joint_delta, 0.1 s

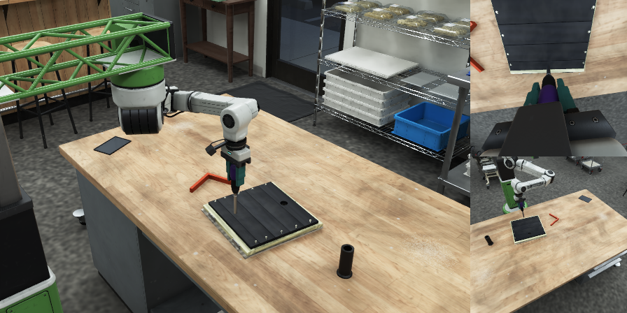R joints -55 73 95 131 -74 -98 -76, 616 -55 208, 0 1 -100, -1 -100 -1, 35. Torso joints 469. Base. Camera -260 -1133 1077, 55 68 -49, 77 -63 -1

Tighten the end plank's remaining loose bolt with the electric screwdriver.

R605492495488503497409465 T501 B500500500
